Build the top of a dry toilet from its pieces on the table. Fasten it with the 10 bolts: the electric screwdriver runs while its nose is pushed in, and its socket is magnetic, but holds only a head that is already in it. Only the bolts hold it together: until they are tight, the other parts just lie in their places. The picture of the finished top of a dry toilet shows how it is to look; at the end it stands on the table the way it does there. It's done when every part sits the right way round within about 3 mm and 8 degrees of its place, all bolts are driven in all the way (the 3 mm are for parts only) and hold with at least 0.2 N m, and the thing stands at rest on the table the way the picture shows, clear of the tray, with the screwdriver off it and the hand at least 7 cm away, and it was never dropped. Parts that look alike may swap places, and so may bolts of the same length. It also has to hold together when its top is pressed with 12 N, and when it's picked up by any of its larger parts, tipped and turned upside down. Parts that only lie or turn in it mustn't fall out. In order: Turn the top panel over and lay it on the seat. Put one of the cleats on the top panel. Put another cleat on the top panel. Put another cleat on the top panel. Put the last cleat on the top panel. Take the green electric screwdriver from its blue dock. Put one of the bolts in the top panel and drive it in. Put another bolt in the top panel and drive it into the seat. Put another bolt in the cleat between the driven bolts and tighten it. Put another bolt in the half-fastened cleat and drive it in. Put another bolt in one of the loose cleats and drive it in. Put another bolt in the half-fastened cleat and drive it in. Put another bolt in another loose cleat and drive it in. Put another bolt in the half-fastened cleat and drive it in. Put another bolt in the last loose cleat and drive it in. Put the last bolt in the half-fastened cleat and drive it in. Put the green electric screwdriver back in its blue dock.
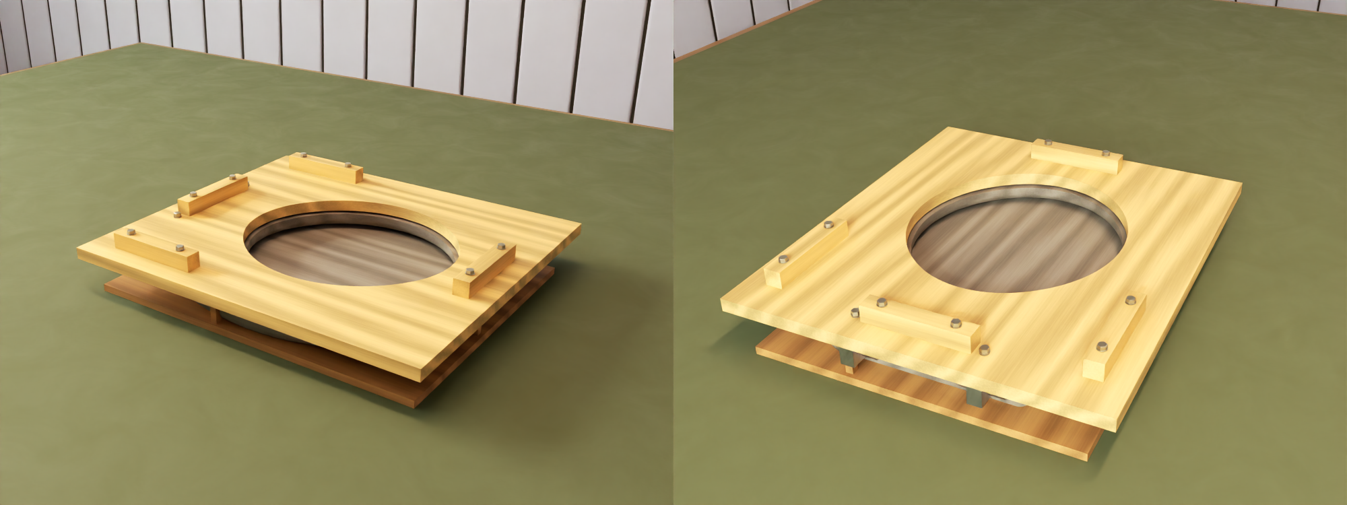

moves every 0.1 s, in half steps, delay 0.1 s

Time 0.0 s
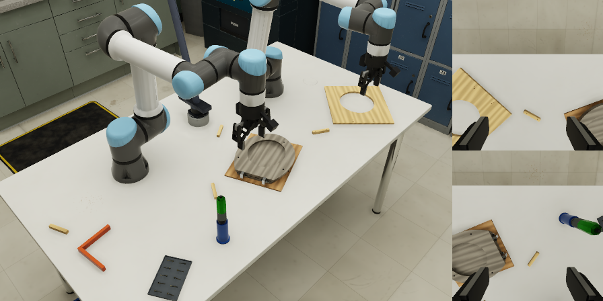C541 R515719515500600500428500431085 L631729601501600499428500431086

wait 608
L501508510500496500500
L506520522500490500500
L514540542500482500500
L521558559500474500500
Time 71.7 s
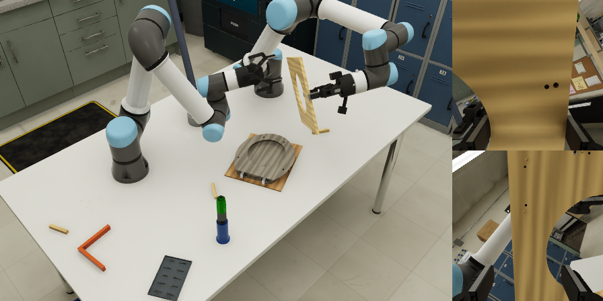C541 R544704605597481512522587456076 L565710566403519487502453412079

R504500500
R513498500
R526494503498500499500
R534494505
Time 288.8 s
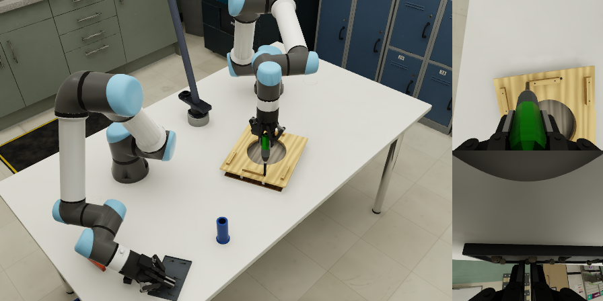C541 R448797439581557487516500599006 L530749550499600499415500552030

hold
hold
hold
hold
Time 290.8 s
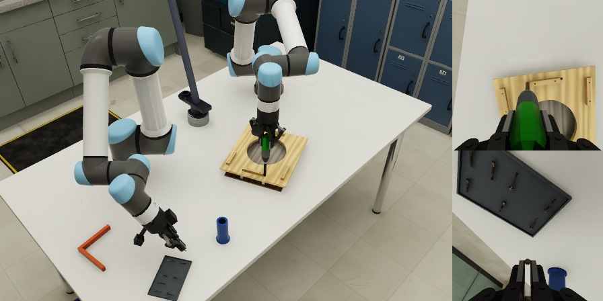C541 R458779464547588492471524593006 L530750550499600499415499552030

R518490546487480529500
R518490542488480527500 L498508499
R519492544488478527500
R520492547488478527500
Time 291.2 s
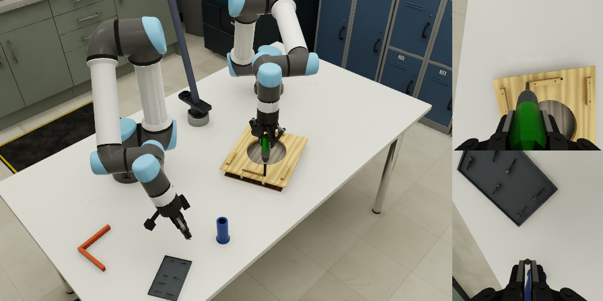C541 R462777474530595488452525584006 L530750550499600500415500552030

R522488548486480526500
R522488548486480526500
R520488547486480526500
R520490547488480527500
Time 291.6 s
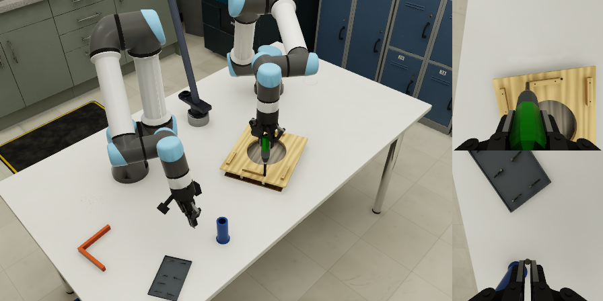C541 R466775485513597481435523573006 L530750550499600500415500552030

R523488546486480526500
R524490545486480526500 L502506501
R521490545486480526500
R518488546487480529500
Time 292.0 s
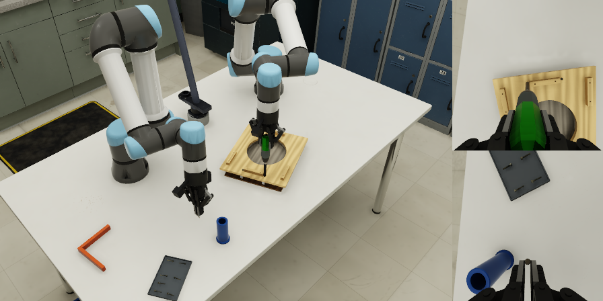C541 R471772495497596471421516560006 L530750550499600499415499552030

R518486546488480527500 L500508500
R518486546488480527500
R517488543487480525500
R517492541488482523500
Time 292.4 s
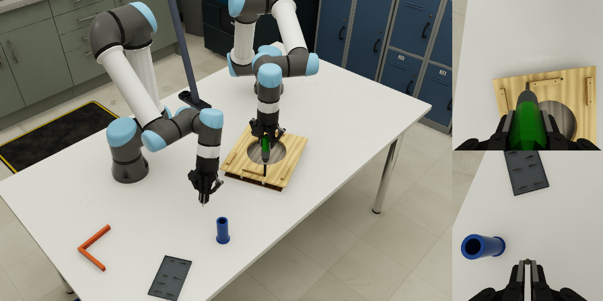C541 R474769503485591461412506547006 L530750550499600500415499552030

R511496526493488517500
R506498510
hold
R500500500500500500500
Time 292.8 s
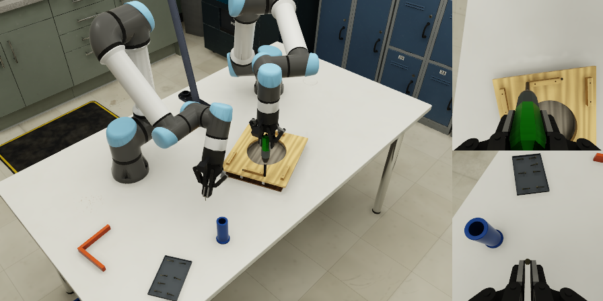C541 R477768508480587455409499541006 L530750550499600499414500552030

hold
hold
L499508502
hold
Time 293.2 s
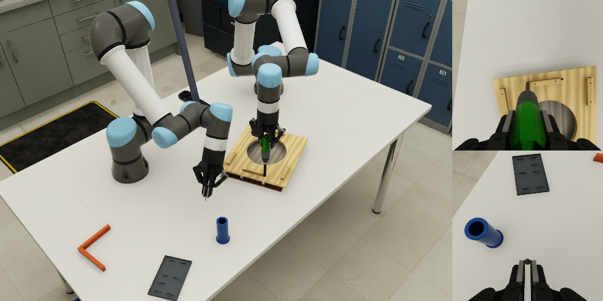C541 R476768508480587455409499541006 L530751550499600499415500552030

hold
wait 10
L500500500
L500490500
L500478500
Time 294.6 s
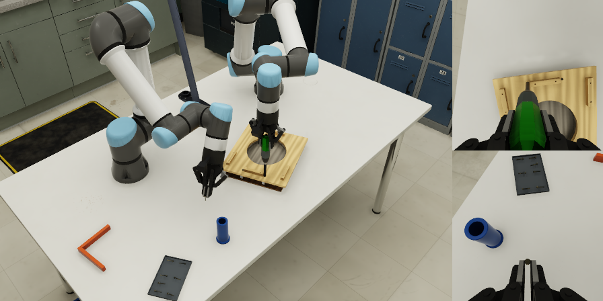C541 R476768508480587455409500541006 L530750550499600499415500552030

L500460500
R506502506 L519456508
R517502516 L546466520
R535502532 L571478529
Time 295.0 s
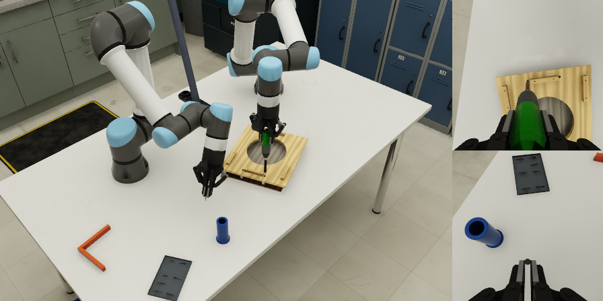C541 R477768508480587455409500541006 L531744551499600499415500553030

R556502548 L582482533
R570502560 L588486534
R578502567 L594486532
R580502570 L595486535
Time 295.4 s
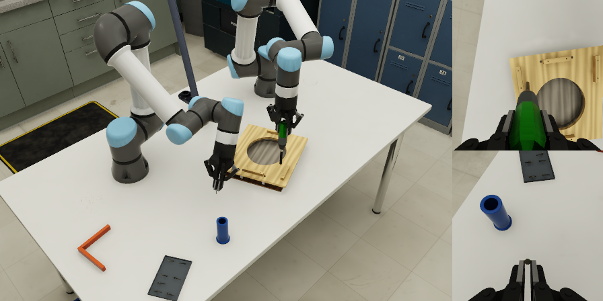C541 R488769518479587455409500541006 L548740558499600499415500553030

R575500572 L593486539
R570500572 L592486540
R569504569 L591488538
R572506568 L588486534
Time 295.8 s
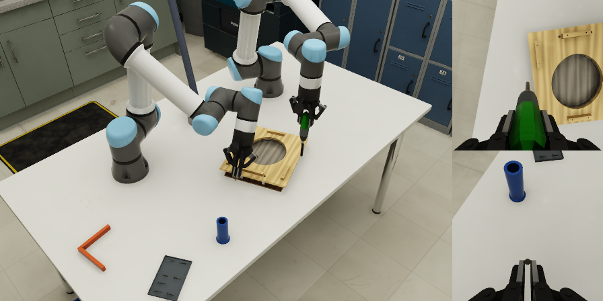C541 R506769536479587455409500541006 L571737567499600499415500553030

R571502570 L583486531
R569502567 L557488521
R564506559 L522494510
R548522542 L504498502
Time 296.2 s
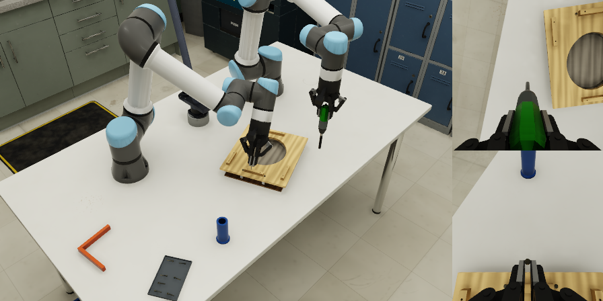C541 R519770549480587455409500541006 L585735573499600499415500552030

R524540522
R510544507
R504538502
R503522499
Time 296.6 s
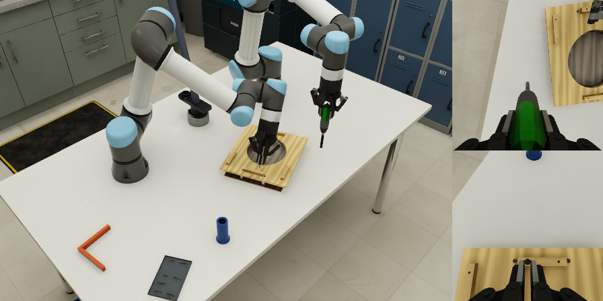C541 R526777555479587455409499541006 L586735573500600499415500552030

hold
hold
hold
hold
hold
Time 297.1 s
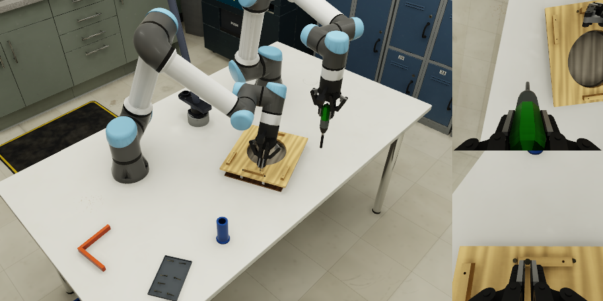C541 R526779555480587455409500541006 L585735573499600499415500552030

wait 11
R500502500
R499504502
R499506502
R500506500
R501506498
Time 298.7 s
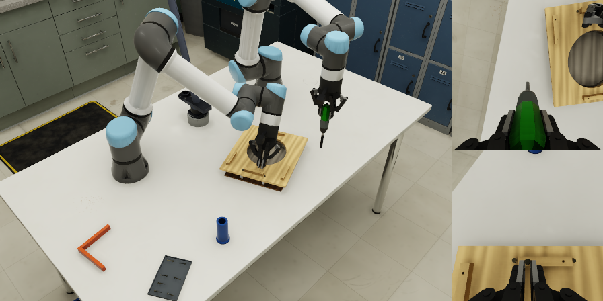C541 R526780555480587455409500541006 L585735573499600499415500552030

R501506498
R500506500
R500504500
R500504500
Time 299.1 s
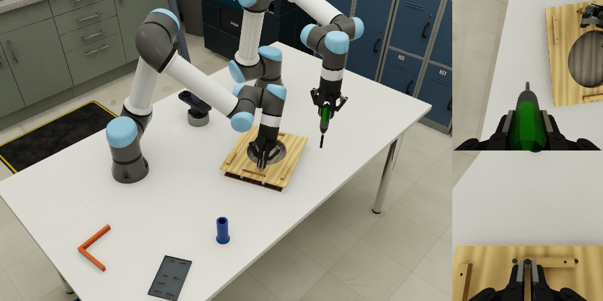C541 R526781555480587455409500541006 L585735573499600499415500552030

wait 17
R500500500
hold
R500502500
R501504503
R501506503
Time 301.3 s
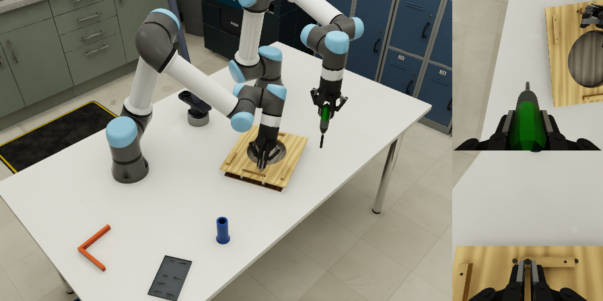C541 R526781555480587455409500541006 L585735573499600499415500552030

hold
hold
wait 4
R502502501
R502506501
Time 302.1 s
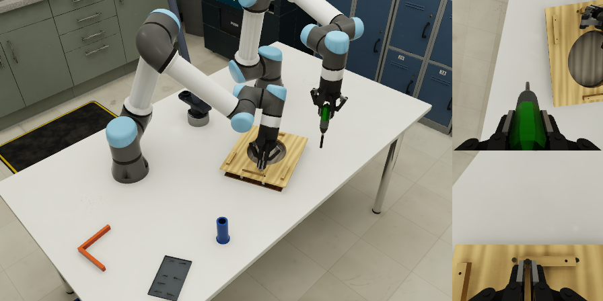C541 R527782555480587455409500541006 L585735573499600499415500552030

R500508500
R500508500
R500506500
R499506502
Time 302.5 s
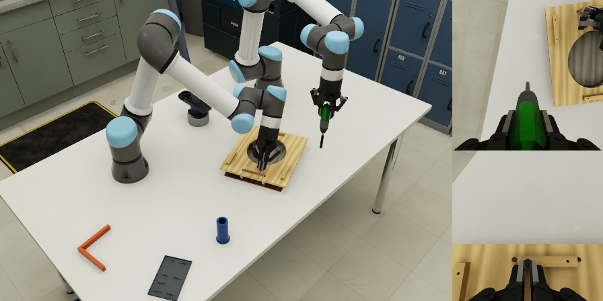C541 R527783555480587455409500541006 L585735573499600499415500552030

hold
R500500500500500500515
R500498500500500500505
hold
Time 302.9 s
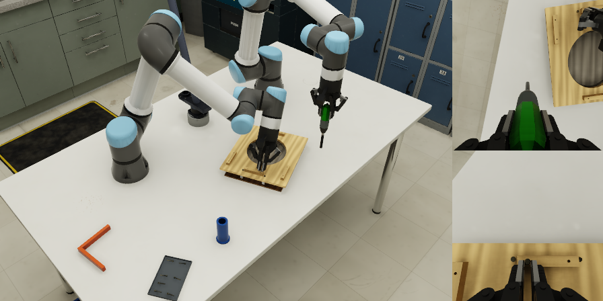C541 R527784555480587455409500541022 L585735573499600499415500552030

R500500500
hold
hold
hold
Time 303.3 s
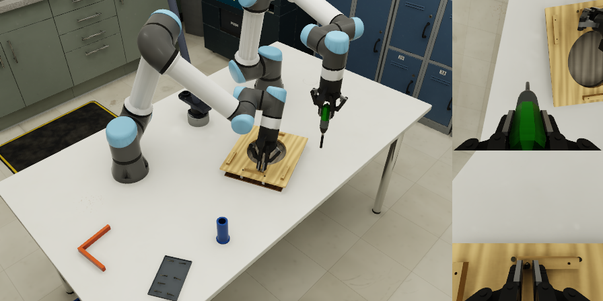C541 R527784555480587455409500541011 L585735573499600499415500552030

hold
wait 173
R501498498
R499496497
R497494496
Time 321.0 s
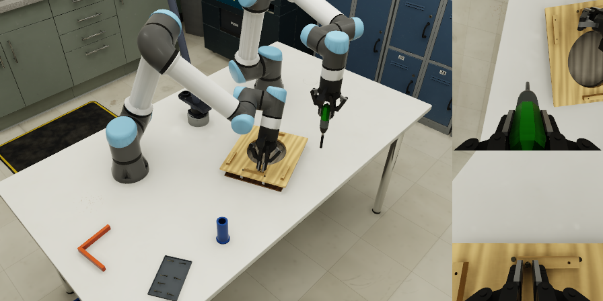C541 R527784555480587455409500541011 L585735573499600499415500552030

R495494493
R495496493
R497498494
R498500495
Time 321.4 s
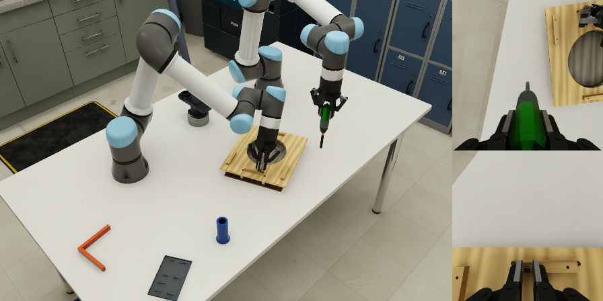C541 R526783554480587455409500540011 L585735573499600499415500552030

hold
hold
hold
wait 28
R500500500500500500489
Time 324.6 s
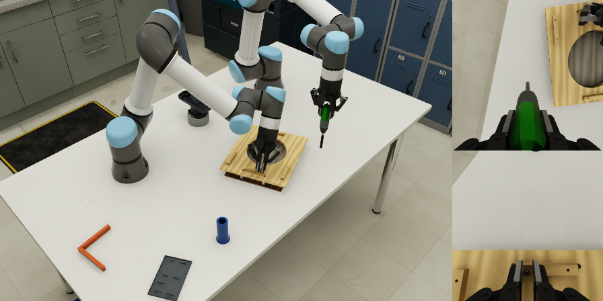C541 R526783553480587455409500541011 L585735573499600499415500552030

hold
hold
hold
hold
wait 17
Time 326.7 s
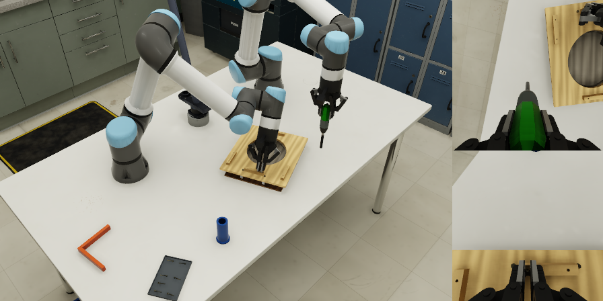C541 R526783553480587455409500540006 L585735573499600499415500552030

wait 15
R498500499503500499500
R499500497506500497500
R499500497508500498500
R499500497508500498500
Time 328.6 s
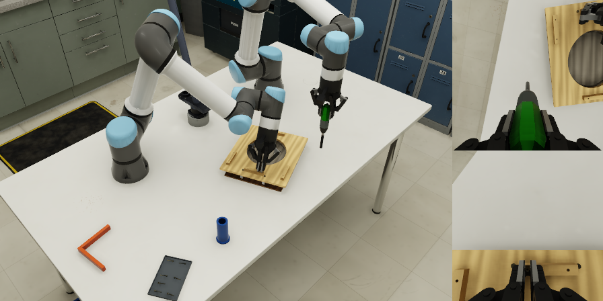C541 R526783553481588457409500541006 L585735573499600499415500552030

R499500497508500498500
R499500497508500498500
R501500498510500499500
R501500498509500496500
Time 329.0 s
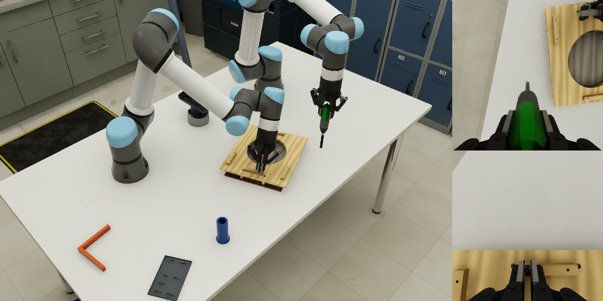C541 R525783553482592464409498540006 L585735573499600499415500552030

R499500497509500496500
R499500497509500496500
R499500497508500498500
R499500497508500498500
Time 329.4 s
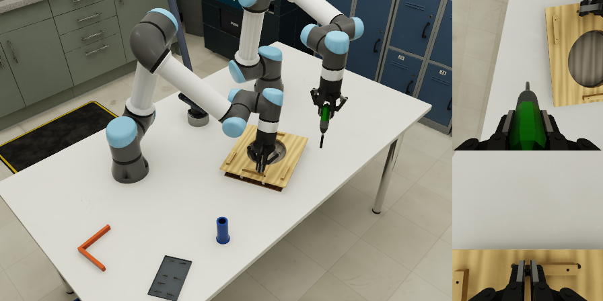C541 R525783552485594471409498540006 L585735573499600499415500552030

hold
R500500500503500499514
R500500500500500500505
hold
